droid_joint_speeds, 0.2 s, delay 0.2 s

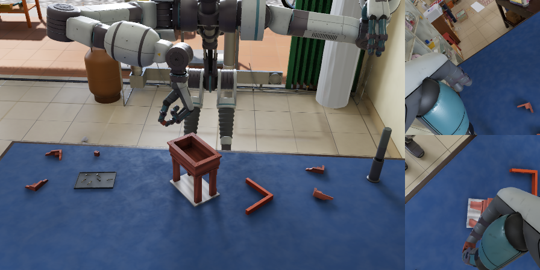R joints 130 40 -104 123 87 -82 -18, 573 -126 1004, 21 -63 -75, -6 76 -65, 0, tips 22 43 153, 25 71 155, 9 56 79. L joints 41 81 34 114 86 -103 20, 506 555 1299, -1 1 -100, -100 0 1, 119, tips 21 14 152, 30 -130 154, 6 -130 154. Torso joints 439. Base. Camera 1868 103 1803, -83 -6 -55, -7 100 0

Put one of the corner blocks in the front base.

[-0.09, -0.01, 0.13, -0.23, 0.06, 0.19, 0.92, 1.00, 0.000, 0.000, 0.000, 0.000, 0.000, 0.000, 0.000, 0.000, 0.000, 0.01, 0.02, 0.00, -0.01, 0.02, 0.01, 0.00, 0.00, 0.000, 0.000, 0.000, 0.000, 0.000, 0.000, 0.000, 0.000, 0.000, -0.009, 0.000, 0.000, 0.00]
